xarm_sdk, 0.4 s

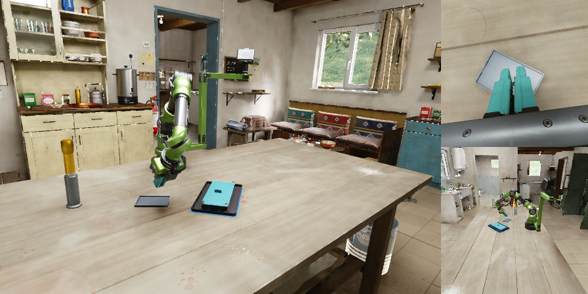R 317 -200 77, -61 -3 -79, -4 100 -1, 8. Camera 1120 -569 438, -76 60 -25, 61 79 3
arm.set_servo_cartesian([317.3, -199.7, 76.8, -179.4, -37.8, -178.3])
arm.set_gripper_position(75)

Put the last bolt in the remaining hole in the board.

arm.set_servo_cartesian([326.3, -121.3, 77.6, -179.6, -19.9, -196.2])
arm.set_gripper_position(1)
